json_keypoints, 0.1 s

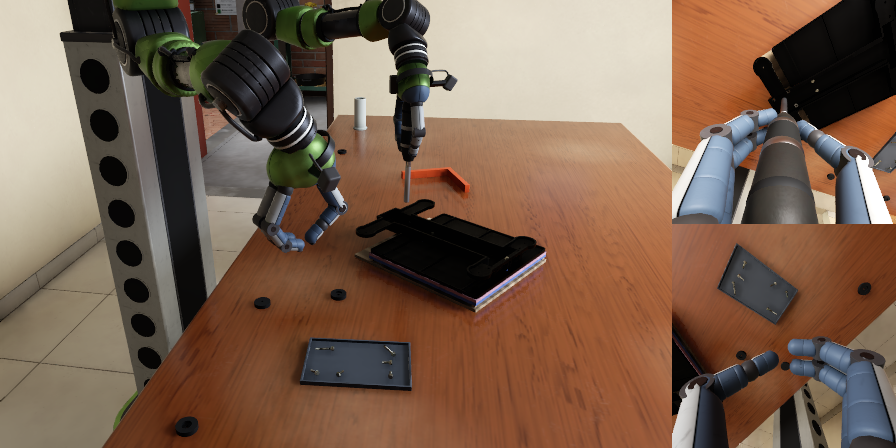R 372 -392 172, -2 -5 -100, -65 -76 5, 9, tips 0 -14 130, 12 13 131, -12 13 131. L 450 10 193, 0 1 -100, 42 -91 -1, 20, tips 0 20 145, 12 -16 146, -12 -18 146. Base. Camera 600 -1011 511, -25 87 -42, 96 27 -2
{"right": {"points": [374.6, -386.5, 291.6, 381.3, -380.8, 171.0, 362.3, -403.1, 172.4], "thumb": [0.0, -13.9, 129.7], "index": [11.5, 12.6, 130.7], "middle": [-11.5, 12.6, 130.7]}, "left": {"points": [450.2, 9.2, 312.7, 458.7, -7.7, 192.5, 441.9, 28.6, 192.8], "thumb": [0.0, 20.2, 144.5], "index": [11.5, -16.0, 145.7], "middle": [-11.5, -18.0, 146.2]}, "base": [0.0, 0.0, 0.000]}

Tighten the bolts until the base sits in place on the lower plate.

{"right": {"points": [374.7, -386.3, 291.5, 381.5, -380.7, 171.0, 362.4, -403.2, 172.5], "thumb": [0.0, -13.3, 129.6], "index": [11.5, 12.1, 130.6], "middle": [-11.5, 12.1, 130.6]}, "left": {"points": [450.1, 9.2, 313.6, 455.5, -1.0, 193.5, 444.9, 21.9, 193.7], "thumb": [0.0, -11.8, 127.4], "index": [11.5, 6.0, 135.7], "middle": [-11.5, 8.0, 133.7]}, "base": [0.0, -0.1, 0.000]}
